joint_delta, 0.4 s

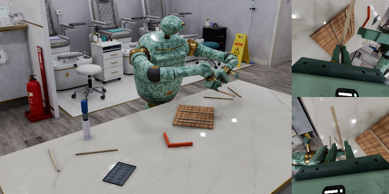R joints 98 23 -84 92 -92 62 46, 530 65 192, 0 70 -71, 0 -71 -70, 25. L joints 74 53 -61 115 123 -75 74, 470 108 161, 0 -71 -70, 0 -70 71, 8. Torso joints 229. Base. Camera 1597 -1322 816, -74 56 -38, 61 79 0

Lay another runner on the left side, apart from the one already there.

R478455484473475469523497 L500500500500500500500492
